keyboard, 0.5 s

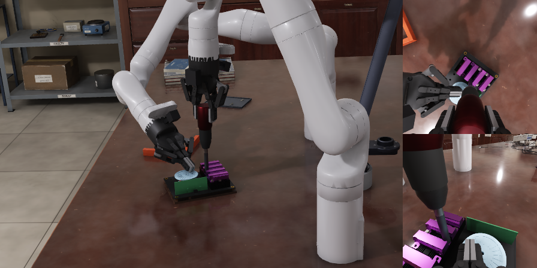R -82 699 1586, 53 48 -70, -80 -1 -61, 0. L -27 557 1578, -4 100 0, 79 4 -62, 37. Camera 1524, -2 36 93, 100 7 0

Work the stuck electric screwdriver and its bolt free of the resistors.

L> x10
